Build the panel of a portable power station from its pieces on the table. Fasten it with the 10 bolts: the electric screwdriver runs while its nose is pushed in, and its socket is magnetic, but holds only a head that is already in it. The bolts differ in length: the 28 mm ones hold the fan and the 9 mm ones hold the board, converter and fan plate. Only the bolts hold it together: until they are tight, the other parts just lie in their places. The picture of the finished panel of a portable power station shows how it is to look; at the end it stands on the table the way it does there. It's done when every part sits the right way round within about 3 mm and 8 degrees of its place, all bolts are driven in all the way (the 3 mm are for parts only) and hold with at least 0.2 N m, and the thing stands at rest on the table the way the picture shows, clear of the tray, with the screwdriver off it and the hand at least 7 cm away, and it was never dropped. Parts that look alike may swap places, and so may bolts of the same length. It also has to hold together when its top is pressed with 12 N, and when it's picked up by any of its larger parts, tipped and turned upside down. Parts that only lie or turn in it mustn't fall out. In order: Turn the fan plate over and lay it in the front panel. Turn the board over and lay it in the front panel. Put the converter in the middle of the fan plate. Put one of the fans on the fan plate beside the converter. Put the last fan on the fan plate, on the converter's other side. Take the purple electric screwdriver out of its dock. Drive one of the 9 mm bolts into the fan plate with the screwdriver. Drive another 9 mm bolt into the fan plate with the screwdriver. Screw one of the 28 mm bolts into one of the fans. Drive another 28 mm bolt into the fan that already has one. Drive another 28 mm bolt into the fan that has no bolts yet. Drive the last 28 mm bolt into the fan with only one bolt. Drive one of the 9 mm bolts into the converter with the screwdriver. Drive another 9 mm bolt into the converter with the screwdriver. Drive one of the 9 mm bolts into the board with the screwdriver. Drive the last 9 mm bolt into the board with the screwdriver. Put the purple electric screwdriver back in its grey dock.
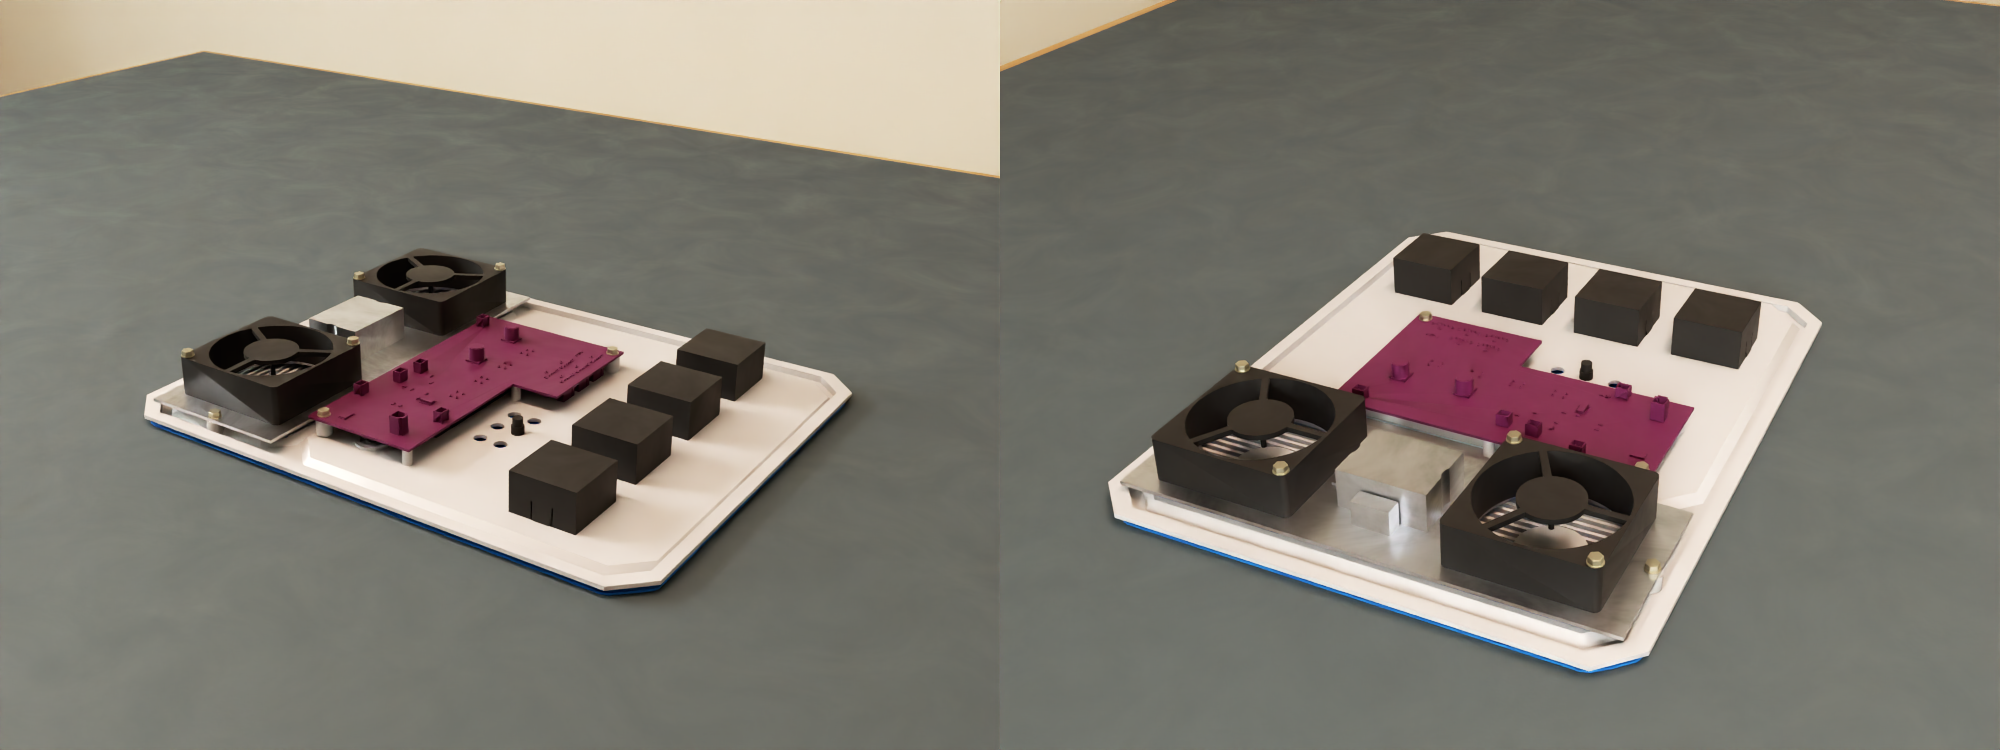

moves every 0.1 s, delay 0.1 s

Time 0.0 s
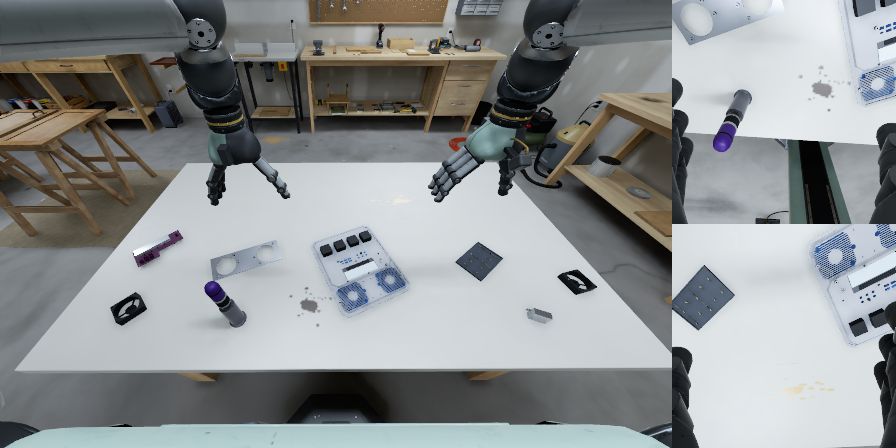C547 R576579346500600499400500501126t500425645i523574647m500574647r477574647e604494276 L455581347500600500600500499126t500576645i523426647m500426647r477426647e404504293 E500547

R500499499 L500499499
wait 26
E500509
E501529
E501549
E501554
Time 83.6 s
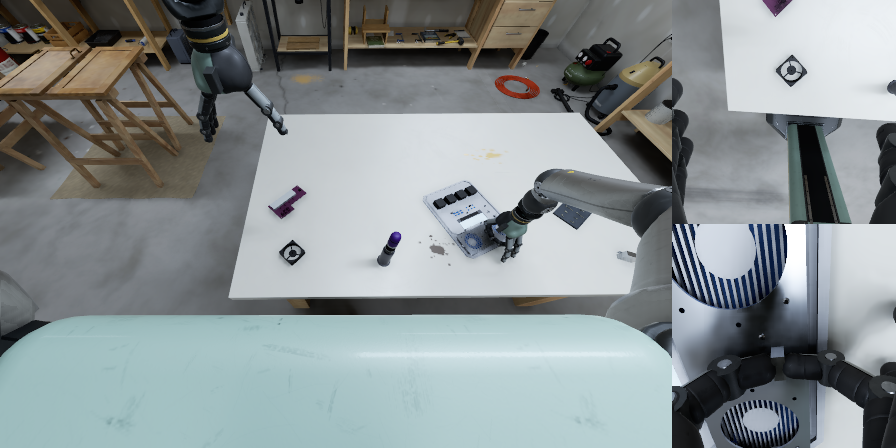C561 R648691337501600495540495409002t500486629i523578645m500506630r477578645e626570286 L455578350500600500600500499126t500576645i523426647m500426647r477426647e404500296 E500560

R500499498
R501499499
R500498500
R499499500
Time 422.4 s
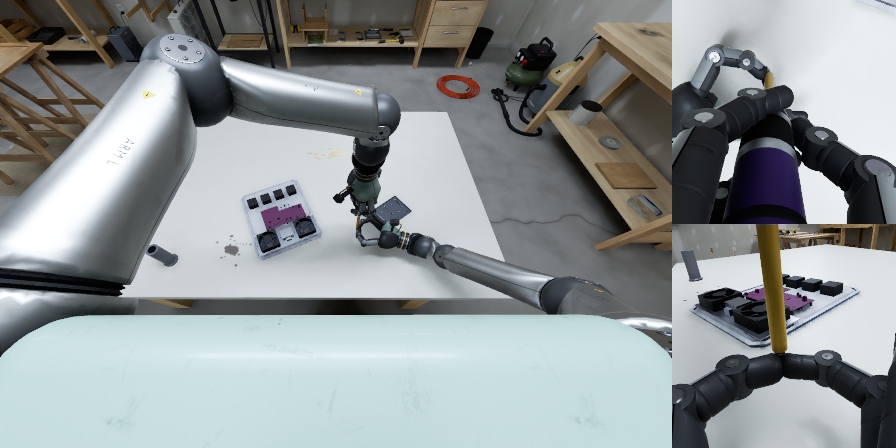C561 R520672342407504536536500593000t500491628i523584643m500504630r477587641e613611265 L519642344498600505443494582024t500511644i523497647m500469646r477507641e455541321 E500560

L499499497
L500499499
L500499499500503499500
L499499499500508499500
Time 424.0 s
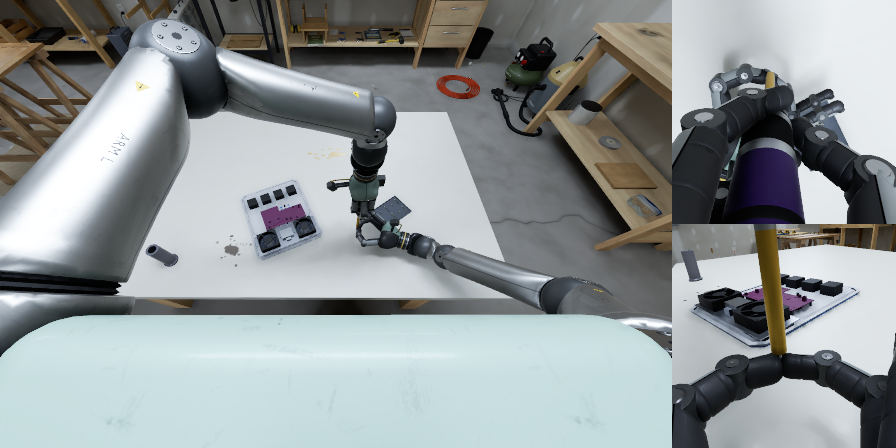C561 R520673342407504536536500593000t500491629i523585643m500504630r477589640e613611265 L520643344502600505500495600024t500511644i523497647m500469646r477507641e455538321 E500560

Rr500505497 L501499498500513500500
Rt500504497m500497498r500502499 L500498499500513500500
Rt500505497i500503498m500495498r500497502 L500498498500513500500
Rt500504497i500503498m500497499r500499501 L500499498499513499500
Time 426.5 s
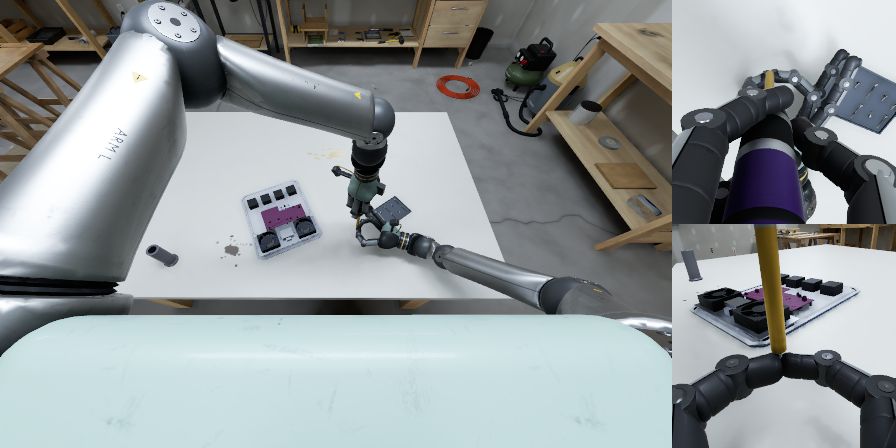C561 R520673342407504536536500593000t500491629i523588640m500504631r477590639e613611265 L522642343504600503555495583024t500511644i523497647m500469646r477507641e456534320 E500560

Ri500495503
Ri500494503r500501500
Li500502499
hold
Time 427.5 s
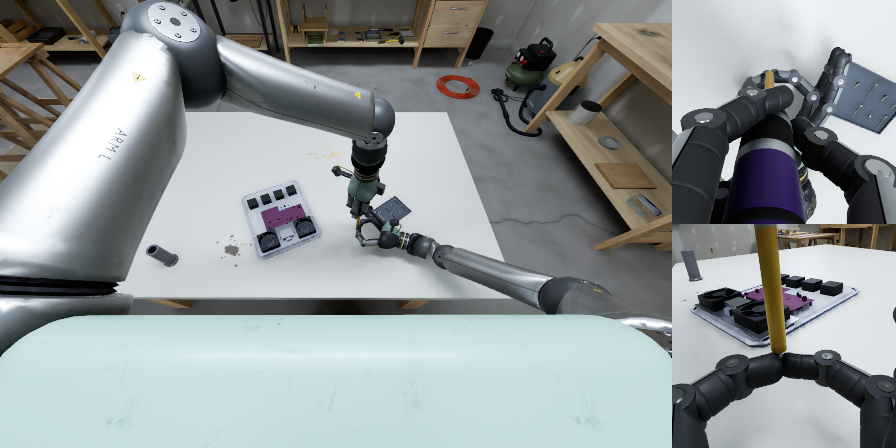C561 R520673342407504536536500593000t500491629i523578645m500504631r477584643e613611265 L522642343504600503555495583024t500511644i523497647m500469646r477507641e456534320 E500560

Rr500498501
hold
Rr500499500
Li500501500
Rr500499500
Rr500497501
Li500502499
hold
hold
hold
Li500501500
hold
hold
hold
Li500502499
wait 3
Rt500504497m500496498
Rt500501500m500499500 Li500501500
Rt500499500m500501500
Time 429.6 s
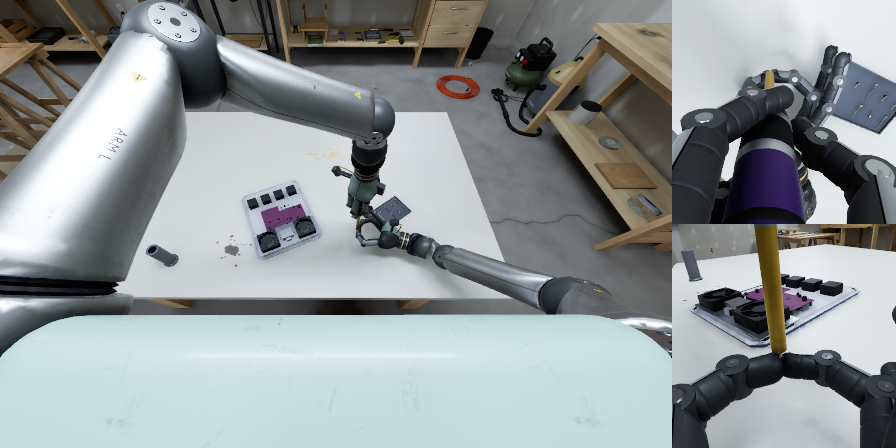C561 R520673342407504536536500593000t500491629i523578645m500504631r477578645e613611265 L522642343504600503555495583024t500511644i523497647m500469646r477507641e456534320 E500560

hold
Rt500498500m500502500 Li500502499
R499499499m500502500
Rt500495500m500505500
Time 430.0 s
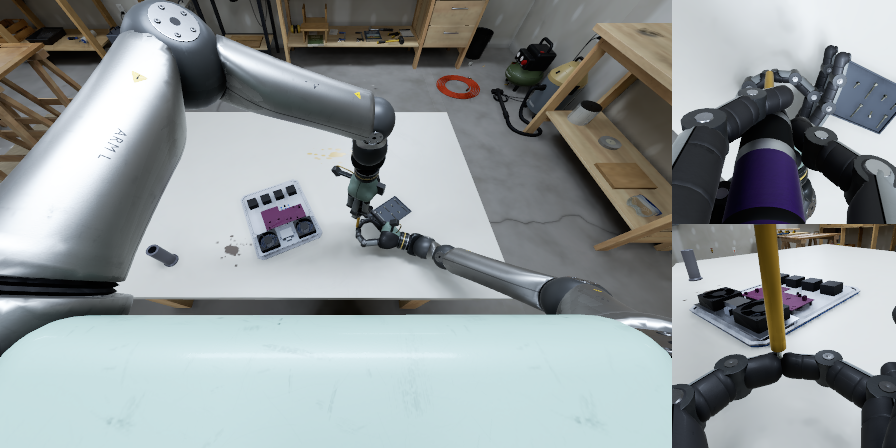C561 R520673342407504536536500593000t500489629i523578645m500506631r477578645e613611265 L522642343504600503555495583024t500511644i523497647m500469646r477507641e456534320 E500560

Rt500494500i500511494m500507500r500511494
Rt500496500i500514492r500514492
Ri500514492r500514492 Li500501500
Rt500501500i500513492r500512492
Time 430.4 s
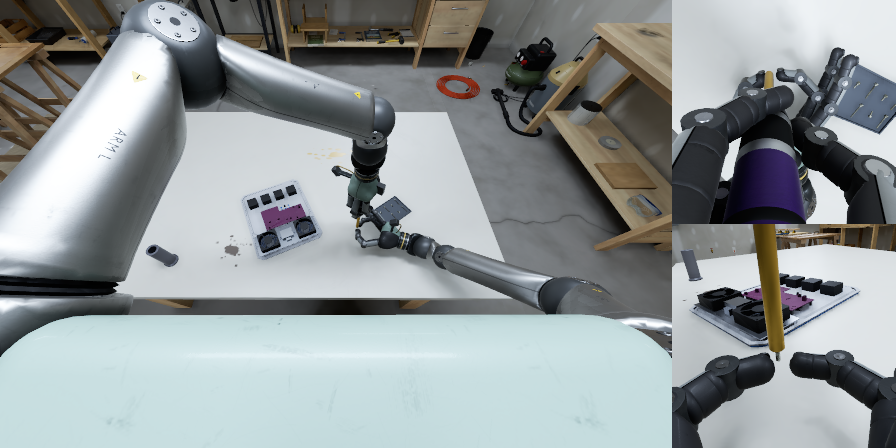C561 R520673342407504536536500593010t500485629i523590638m500512631r477590638e613611265 L522642343504600503555495583024t500511644i523497647m500469646r477507641e456534320 E500560

Rt500501500i500510492r500510493
Ri500508493r500508494 Li500502499
Rr500506495
L498497499
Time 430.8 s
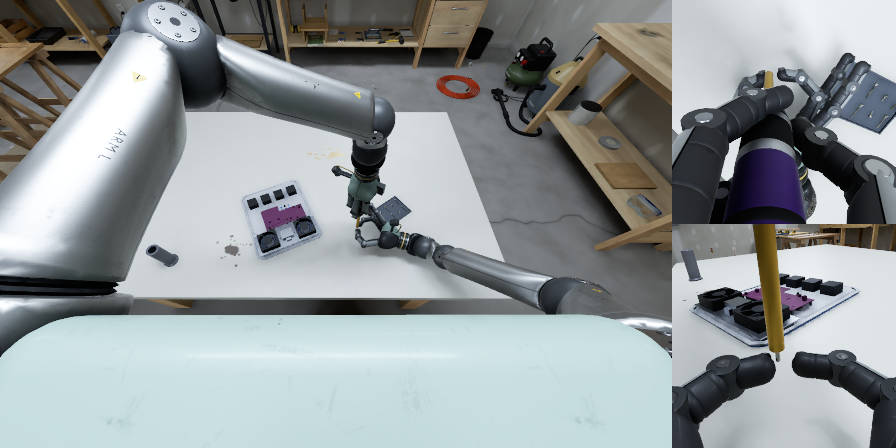C561 R520673342407504536536500593009t500485629i523601630m500513631r477600631e613611265 L522642343504600503555495583024t500511644i523497647m500469646r477507641e456534320 E500560

Ri500502499 L495494500
R501499499500500499500 L488491500500499500500
R505497497498500496500 L477492499500497500500
R510495495497499490500e520480504 L466495497500495500500
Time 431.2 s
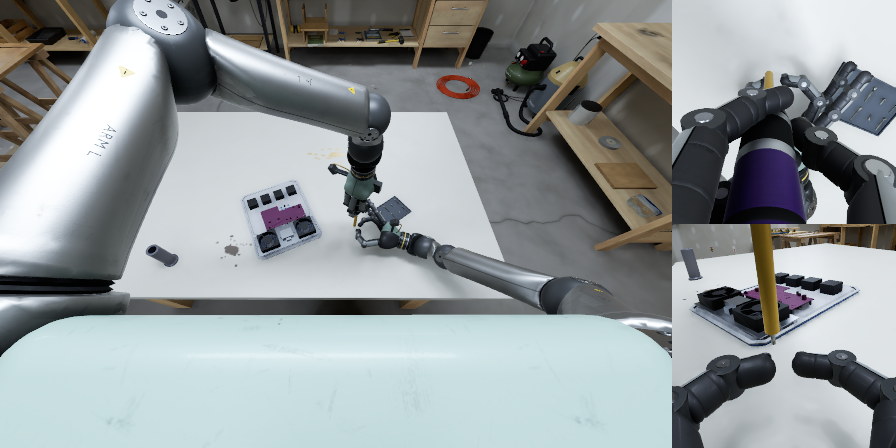C561 R521673342407506536536500593009t500485629i523603629m500513631r477602629e615610265 L517640344504600503554495584024t500511644i523497647m500469646r477507641e451532320 E500560

R516493493495499483500 L457500496500493500500e464495500
R521491492495498476500 L452503494500492500500i500501500
R521490490496494470500 L450503493500492500500
R520490491496490467500 L449504493500491500500
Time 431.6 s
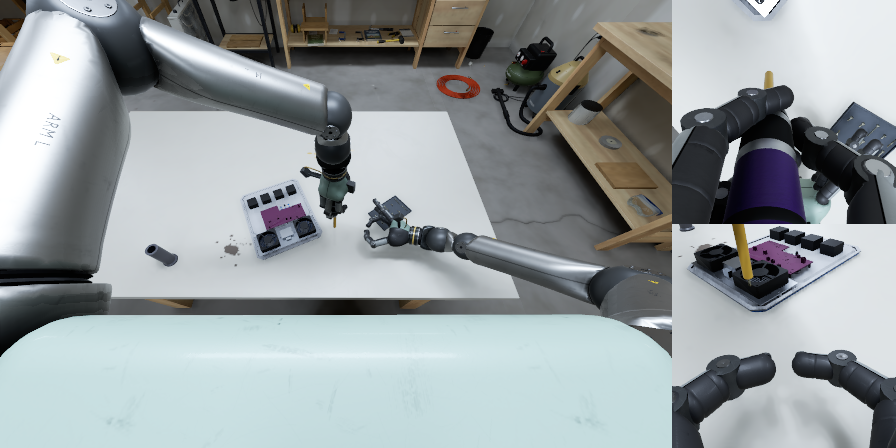C561 R529670338413539531531496595009t500485629i523603629m500513631r477602629e628593266 L497640342504600504544495590024t500511644i523497647m500469646r477507641e433530320 E500560

R519491492496488466500 L450505493500491500500i500502499
R518493494497486467500e499469528 L452504492499491500500e461499491
R517493497499482469500 L451502492499491500500
R516494501500479471500 L450501492500491501500
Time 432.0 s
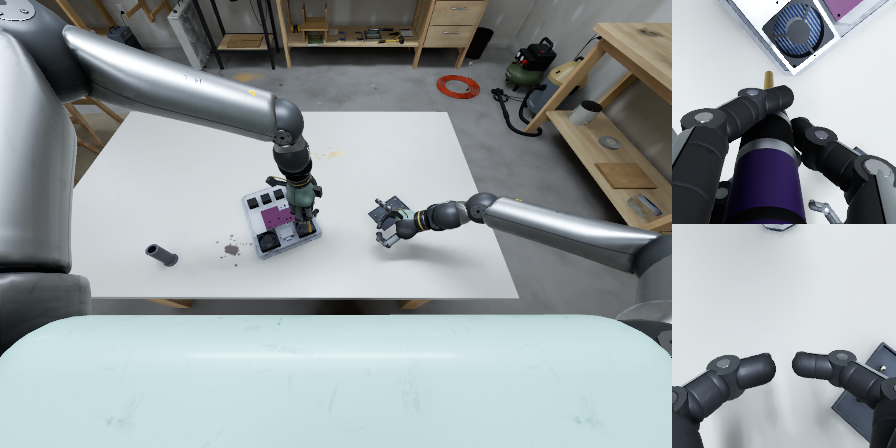C561 R539668336438577513507489599009t500486629i523603629m500513631r477602629e630579276 L476643340504600504530495595024t500511644i523497647m500469646r477507641e414530316 E500560

R515497503502475474500 L450502491500491501500
R514498507504472478500 L451503492500491500500i500501500
R511500509505469483500 L450503492500491500500e454517476
R510501512507466487500e475487532 L449503493500491500500e452524472
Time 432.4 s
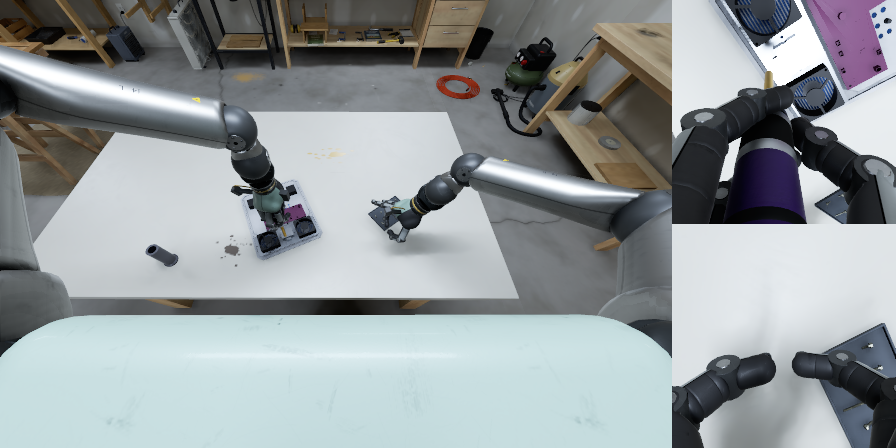C561 R546667338464593498464488592009t500486629i523603629m500513631r477602629e622573290 L454644337503600505517495598024t500511644i523497647m500469646r477507641e395533307 E500560

R508502514508465491500 L449504492500491500500i500502499
R507502516508465494500 L454503492500492500500
R508505514508464495500 L460504493500493501500e472514474
R509504515508464495500e480492518 L470504495500494501500
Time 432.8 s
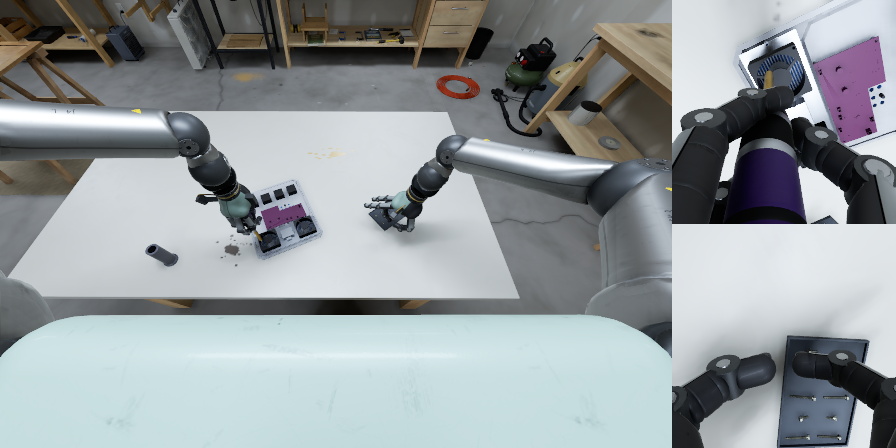C561 R551669344476597494421484559009t500486629i523603629m500513631r477602629e615568300 L434646334502600505505494600024t500511644i523497647m500469646r477507641e378539294 E500560

R509504516507465496500 L484506496
R508503517506464496500 L495505499
R509506515504464496500 L500504498i500501500
R509504516504464496500
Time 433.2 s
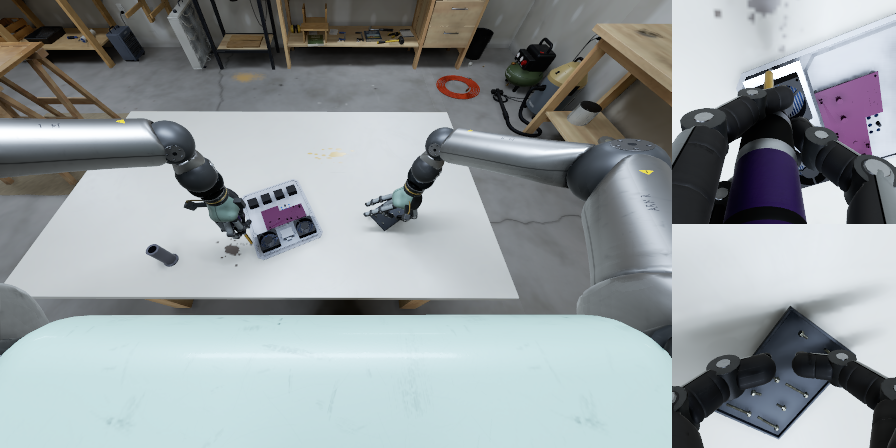C561 R555672352486599492401487508009t500486629i523603629m500513631r477602629e606566306 L430650334502600505502495600024t500511644i523497647m500469646r477507641e376542292 E500560

R509504515504463497500e476491516
R509504515503463497500 Li500502499
R508504515502464497500 L500498499
R508504515501464497500
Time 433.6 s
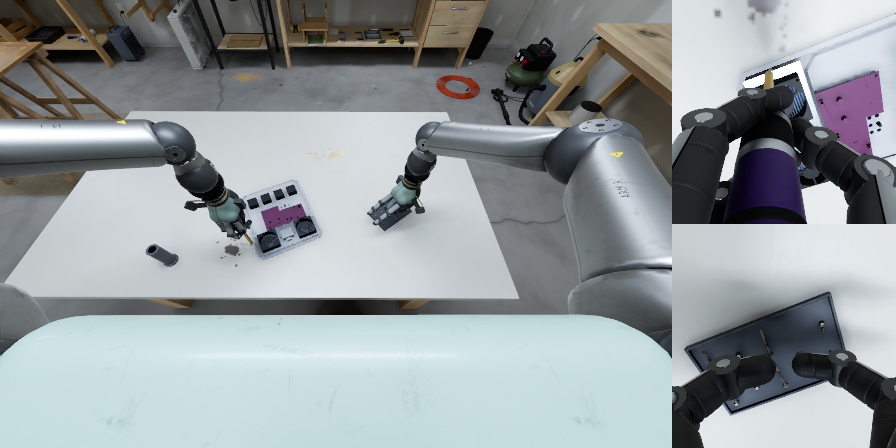C561 R559674359495599491412491453009t500486629i523603629m500513631r477602629e596562312 L430650333502600505502495600024t500511644i523497647m500469646r477507641e376542292 E500560

R509504515500464497500
R509504514499466497500
R507504512499470497500 Li500501500
R506503510499476498500
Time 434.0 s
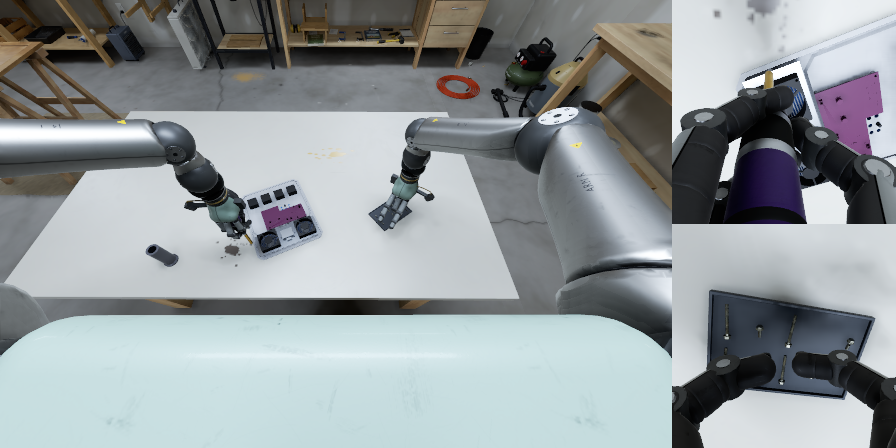C561 R563676365504599489446493416009t500486629i523603629m500513631r477602629e585562317 L430650333502600505502495600024t500511644i523497647m500469646r477507641e376542292 E500560

R504501506499484499500
R503500503500490500500e490506502 Li500502499
Le500504500
hold
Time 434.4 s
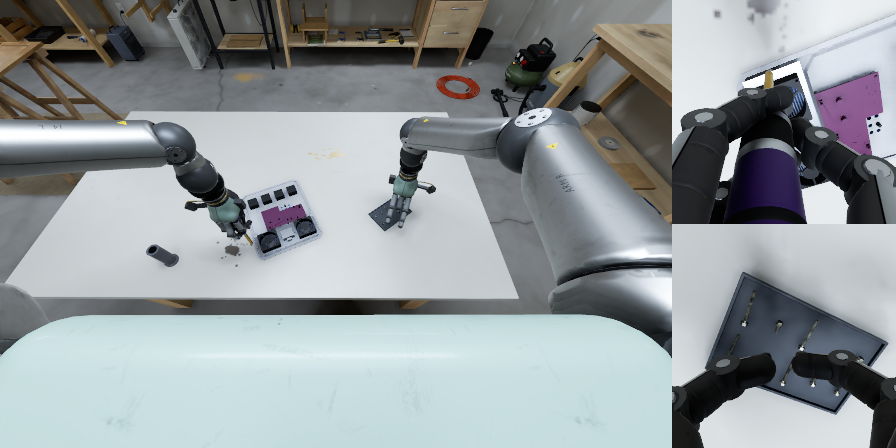C561 R564677368507599489460493408009t500486629i523603629m500513631r477602629e582563317 L430650334502600505502495600024t500511644i523497647m500469646r477507641e376542292 E500560

hold
hold
Li500501500
R500500499
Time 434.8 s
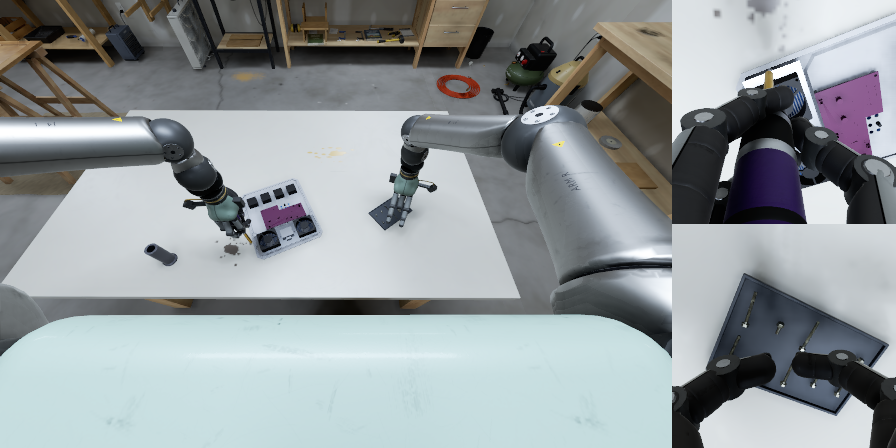C561 R564675368507599489460493408009t500486629i523603629m500513631r477602629e583562317 L430649333502600505502495600024t500511644i523497647m500469646r477507641e376542291 E500560

hold
Li500502499
hold
hold
hold
hold
Li500501500
hold
hold
Li500502499
hold
hold
hold
hold
Li500501500
hold
hold
Li500502499
hold
hold
hold
hold
hold
Li500501500
hold
hold
Li500502499
hold
hold
hold
hold
hold
Li500501500
hold
hold
Li500502499
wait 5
Li500501500
hold
hold
R501504499 L503501499i500502499
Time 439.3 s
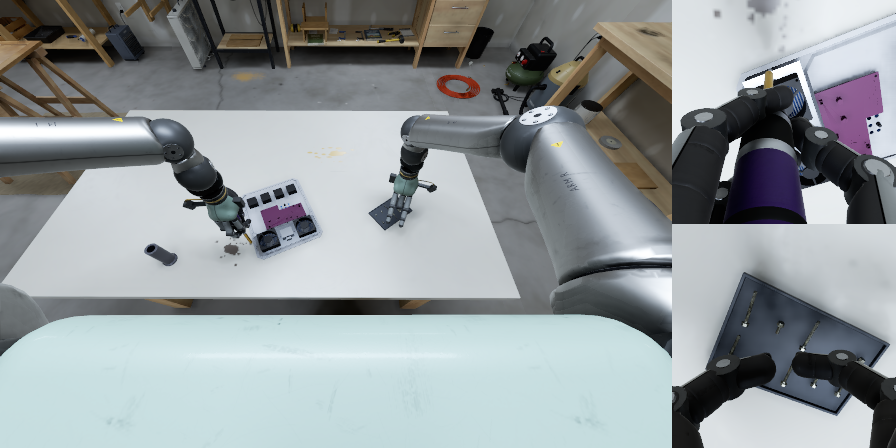C561 R564676368507599489460493409009t500486629i523603629m500513631r477602629e582562317 L430649333502600505502495600024t500511644i523497647m500469646r477507641e376542291 E500560

R501511499 L505504499
R502519498 L507509500500499499500
R502523499500501500500 L508513501501499499500
R502520498 L506511500
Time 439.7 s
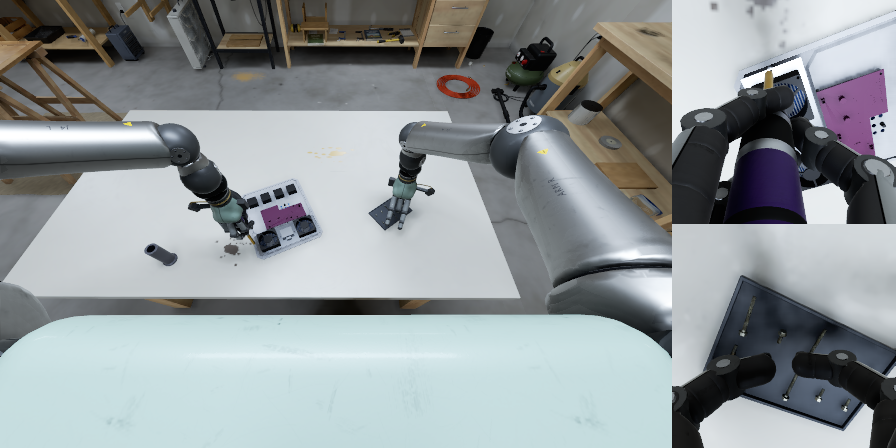C561 R564683368507599489460492409009t500486629i523603629m500513631r477602629e579568317 L432653334503600506501494600024t500511644i523497647m500469646r477507641e377544293 E500560

R501514498 L502506499i500501500
R502508498 L500501499
R501505498t500501500m500498500e493512498 L500499499
R500502499t500505500m500495500 L500498499i500502499
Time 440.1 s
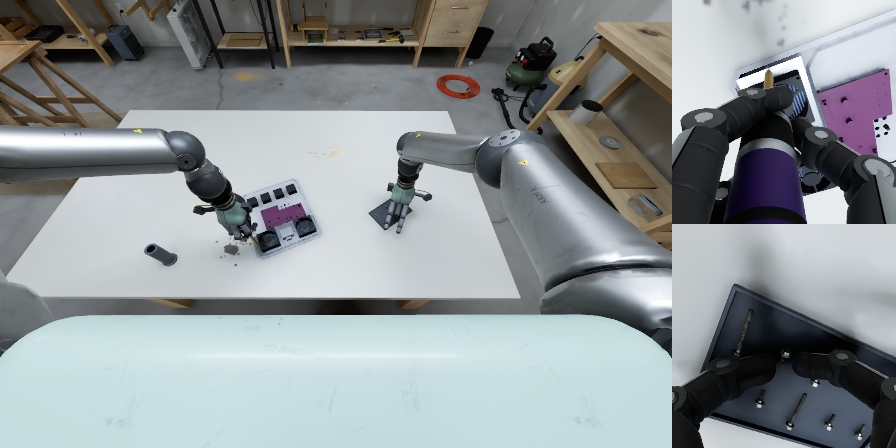C561 R565688368507599489459493409009t500486629i523603629m500512631r477602629e577572317 L433655334503600506501494600024t500511644i523497647m500469646r477507641e378545294 E500560

Rm500495500 L500499498
Rm500495500 L501499498
Rt500504501m500495500 L503498499
Li500501500
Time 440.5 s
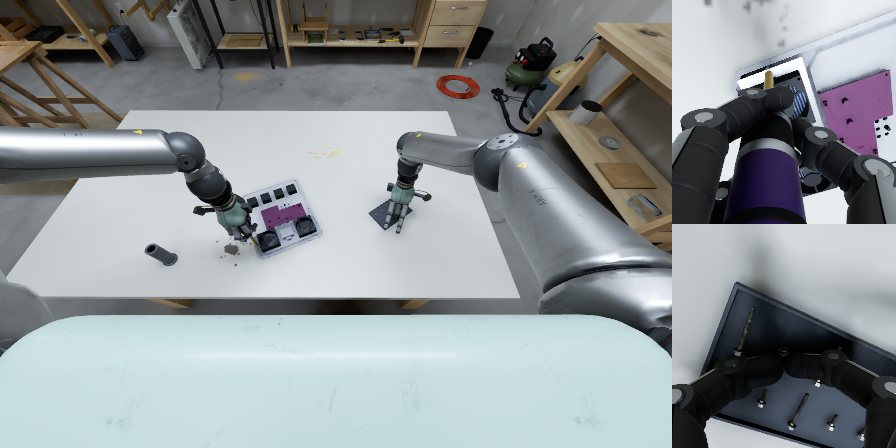C561 R565688368507599489459493409000t500491628i523603629m500507631r477602629e576573317 L433655334503600506501494600024t500511644i523497647m500469646r477507641e378545294 E500560

Rt500503501 L501498501
Rt500500499m500497498r500499501 L499498500
Rt500501498i500497502m500494496r500496503 L499498498t500481490i500502499
R501500497t500503497i500493506m500492494r500494505 L500498497
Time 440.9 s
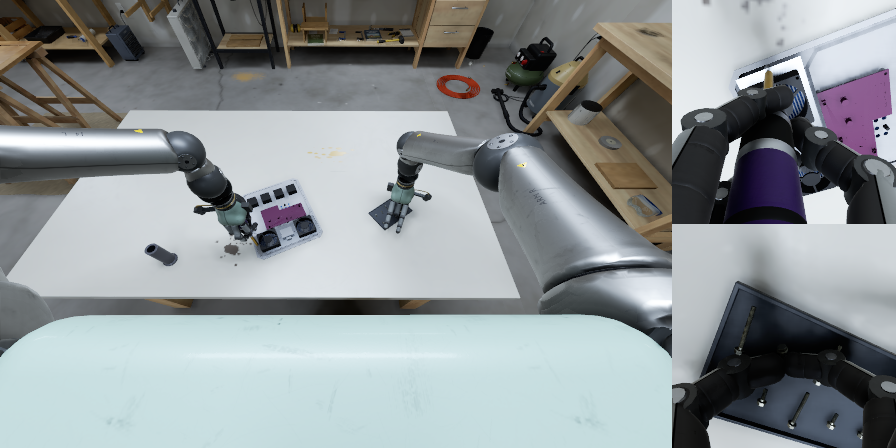C561 R565688368507599489459493409000t500491628i523602630m500506631r477601630e576573317 L432655334503600506501494600024t500511644i523497647m500469646r477507641e378545294 E500560

R501497497m500492495r500494505 L502498497
R501494498i500494505r500494505 L503498499
R501490498i500494505r500494505 L503499500
R501486498i500493505m500493496r500493505 L501499501
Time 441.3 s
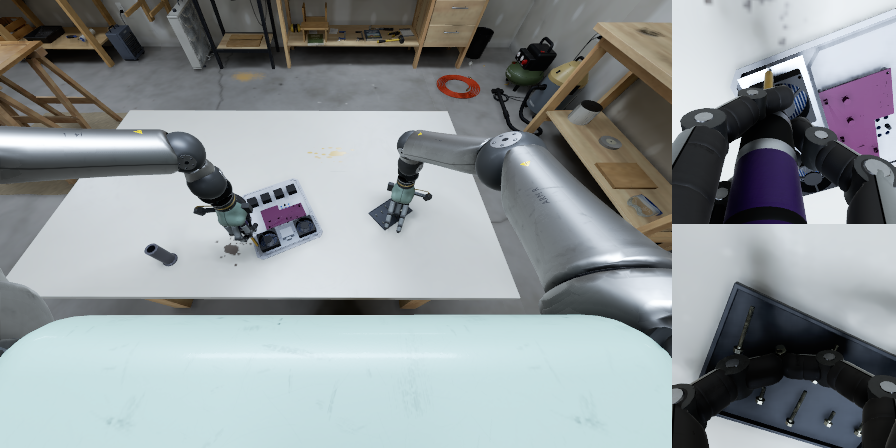C561 R564686368507599489459493409000t500491628i523594636m500505630r477594636e578571317 L433655334503600506501494600024t500511644i523497647m500469646r477507641e378545294 E500560

R500483498r500493504 L499499501i500501500
R500483498r500493504 L498499499
R501486498r500493504 L498499497
R501492499r500493504 L500500497
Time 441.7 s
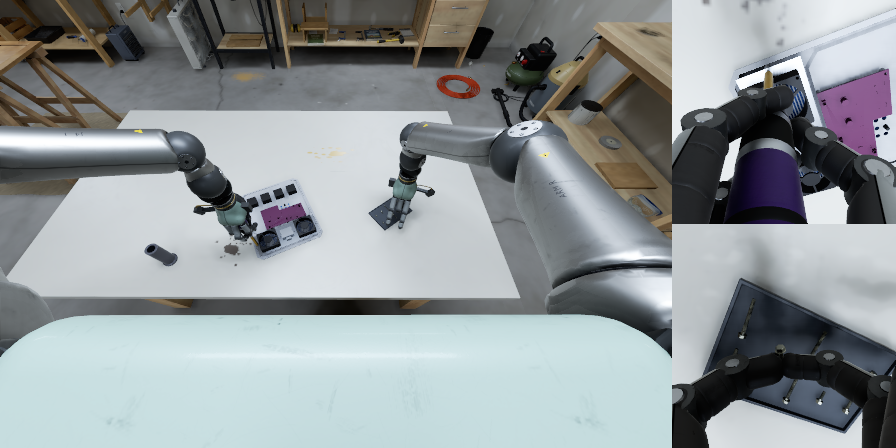C561 R564680368507599489459493409000t500491628i523586642m500505630r477586641e582566317 L432655334503600506501494600024t500511644i523497647m500469646r477507641e378546294 E500560

Rr500493504 L502500499
Rr500494503
R500499498 L502499500
L501499499
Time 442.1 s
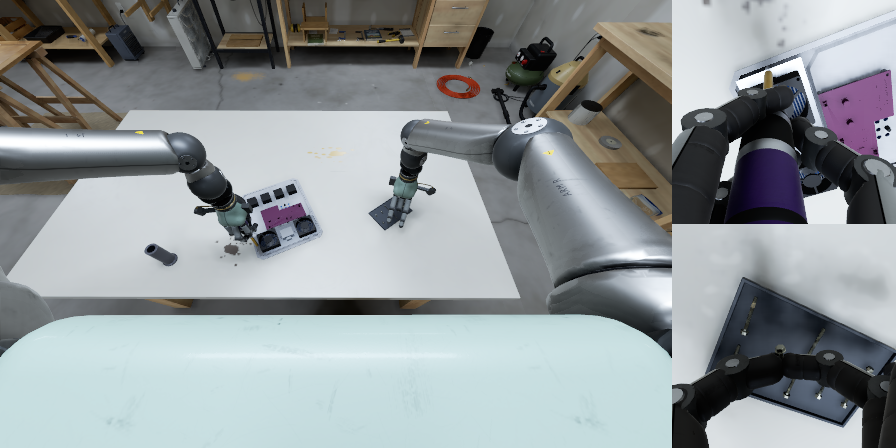C561 R564679368507599489459493409000t500491628i523586642m500505630r477579645e581566317 L433656334503600506501494600024t500511644i523497647m500469646r477507641e378546294 E500560

hold
Rt500504497
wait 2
Li500502499
hold
Rm500493497
hold
Li500501500
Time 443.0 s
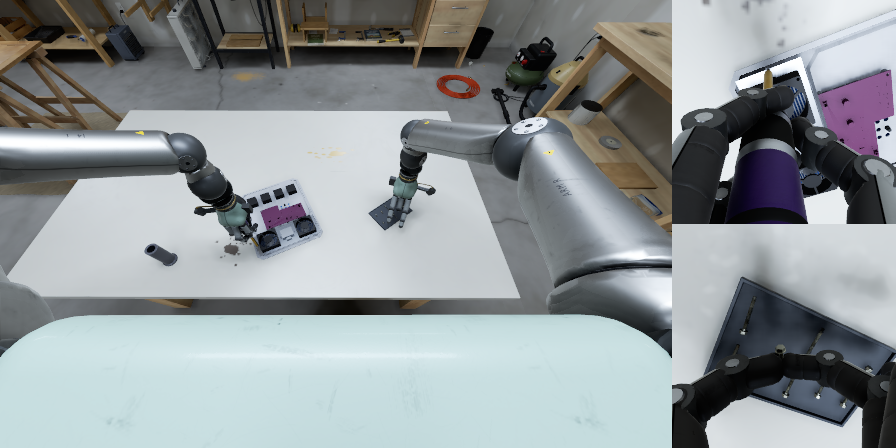C561 R564679368507599489459493409000t500491628i523586642m500505630r477578645e582566317 L433656334503600506501494600024t500511644i523497647m500469646r477507641e378546294 E500560

hold
hold
hold
Li500502499
hold
Rm500494497
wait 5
Li500501500
hold
hold
Li500502499
Rt500505496
hold
hold
hold
Li500501500
hold
hold
Li500502499
hold
hold
hold
Rm500495497
R501497499 L501499499i500501500
R501493499 L501501499
R500488498500504500500 L501503499
